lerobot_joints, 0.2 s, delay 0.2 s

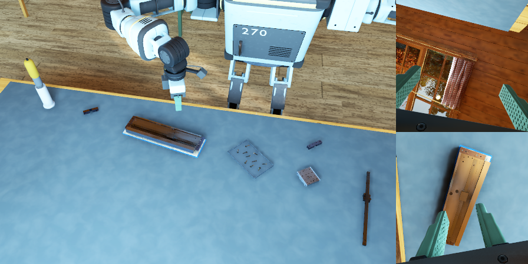R joints 117 57 -90 116 -88 91 -52, 449 -270 203, 0 0 -100, 94 34 0, 39. L joints 26 92 -20 102 42 7 48, 570 490 251, 93 -30 -24, 29 96 -8, 110. Torso joints 424. Base. Camera 1236 -31 1013, -63 -14 -76, -20 98 -1
{"right_j1.pos": 117.0, "right_j2.pos": 57.4, "right_j3.pos": -90.2, "right_j4.pos": 115.9, "right_j5.pos": -88.1, "right_j6.pos": 90.8, "right_j7.pos": -51.6, "right_grip.pos": 36, "left_j1.pos": 25.8, "left_j2.pos": 92.0, "left_j3.pos": -19.6, "left_j4.pos": 102.5, "left_j5.pos": 42.5, "left_j6.pos": 7.0, "left_j7.pos": 48.5, "left_grip.pos": 100, "t1.pos": 423.9, "forward.pos": 0.0, "left.pos": 0.0, "turn_left.pos": 0.0}

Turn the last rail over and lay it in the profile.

{"right_j1.pos": 116.3, "right_j2.pos": 57.3, "right_j3.pos": -90.6, "right_j4.pos": 115.6, "right_j5.pos": -88.5, "right_j6.pos": 90.3, "right_j7.pos": -51.7, "right_grip.pos": 36, "left_j1.pos": 44.7, "left_j2.pos": 80.1, "left_j3.pos": -36.1, "left_j4.pos": 93.4, "left_j5.pos": 8.7, "left_j6.pos": 22.2, "left_j7.pos": 46.7, "left_grip.pos": 100, "t1.pos": 427.1, "forward.pos": 0.0, "left.pos": -0.1, "turn_left.pos": 0.0}
